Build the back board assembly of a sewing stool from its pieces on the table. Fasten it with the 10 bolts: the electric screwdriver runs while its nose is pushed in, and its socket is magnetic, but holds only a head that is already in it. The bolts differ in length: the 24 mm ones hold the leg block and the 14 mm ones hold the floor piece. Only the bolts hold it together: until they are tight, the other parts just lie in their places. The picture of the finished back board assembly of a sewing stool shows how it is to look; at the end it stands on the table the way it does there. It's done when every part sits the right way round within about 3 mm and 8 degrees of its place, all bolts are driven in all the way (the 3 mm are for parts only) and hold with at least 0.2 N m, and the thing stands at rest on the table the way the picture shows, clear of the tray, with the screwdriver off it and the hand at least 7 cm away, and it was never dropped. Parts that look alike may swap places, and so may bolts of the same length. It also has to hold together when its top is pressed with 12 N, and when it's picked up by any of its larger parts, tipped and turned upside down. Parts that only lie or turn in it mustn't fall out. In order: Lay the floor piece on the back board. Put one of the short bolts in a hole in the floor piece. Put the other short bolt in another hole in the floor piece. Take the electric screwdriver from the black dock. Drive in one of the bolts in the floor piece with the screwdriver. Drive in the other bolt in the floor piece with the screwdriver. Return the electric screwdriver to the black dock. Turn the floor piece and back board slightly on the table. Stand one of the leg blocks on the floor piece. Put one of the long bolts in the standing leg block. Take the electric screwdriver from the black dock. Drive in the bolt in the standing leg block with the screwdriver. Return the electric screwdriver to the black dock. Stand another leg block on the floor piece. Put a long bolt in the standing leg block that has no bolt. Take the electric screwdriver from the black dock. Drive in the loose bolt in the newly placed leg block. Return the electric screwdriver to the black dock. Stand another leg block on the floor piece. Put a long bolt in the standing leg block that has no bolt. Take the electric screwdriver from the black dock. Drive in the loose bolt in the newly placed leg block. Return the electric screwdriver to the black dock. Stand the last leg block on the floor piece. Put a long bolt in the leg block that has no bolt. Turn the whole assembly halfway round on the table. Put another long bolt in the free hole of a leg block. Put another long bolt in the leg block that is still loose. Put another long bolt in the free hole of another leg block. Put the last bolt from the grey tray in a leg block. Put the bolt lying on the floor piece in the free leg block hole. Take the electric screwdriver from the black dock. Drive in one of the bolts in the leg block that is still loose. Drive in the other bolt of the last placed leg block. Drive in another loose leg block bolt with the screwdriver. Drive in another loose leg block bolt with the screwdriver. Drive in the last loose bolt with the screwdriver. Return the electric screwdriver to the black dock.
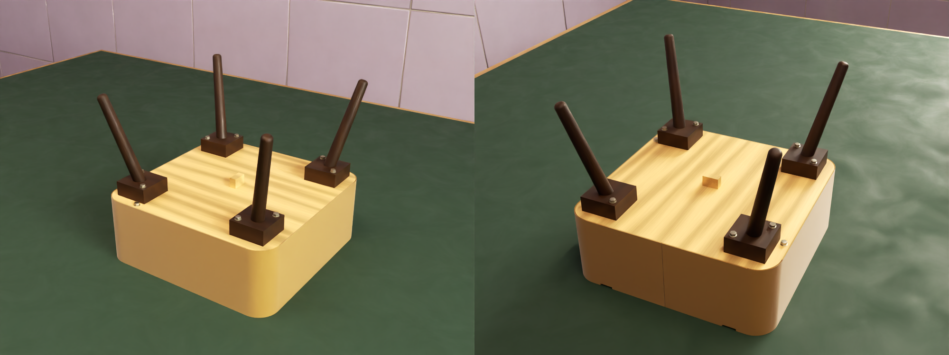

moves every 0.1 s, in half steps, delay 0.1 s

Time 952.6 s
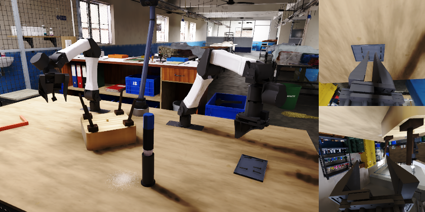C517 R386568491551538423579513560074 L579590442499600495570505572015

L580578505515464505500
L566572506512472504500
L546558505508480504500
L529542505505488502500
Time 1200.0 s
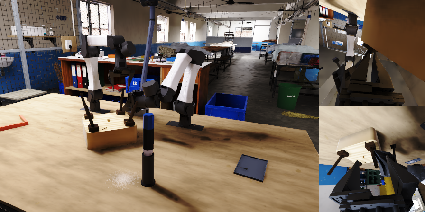C517 R454566532513587451596501527074 L456585515413510548452502412011

hold
hold
hold
hold
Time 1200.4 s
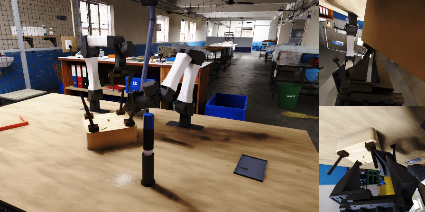C517 R454566532513587451596501527074 L456585515413510548452502412011

hold
hold
hold
hold
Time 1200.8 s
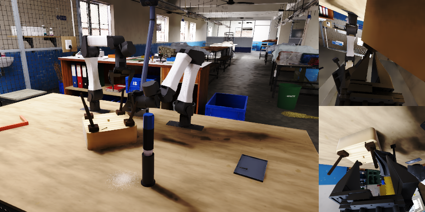C517 R454566532513587451596501527074 L456585515413510548452502412011

hold
hold
hold
hold
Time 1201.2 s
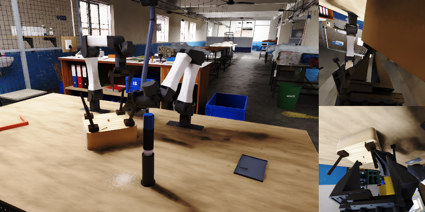C517 R454566532513587451596501527074 L456585515413510548452502412011

hold
hold
hold
hold
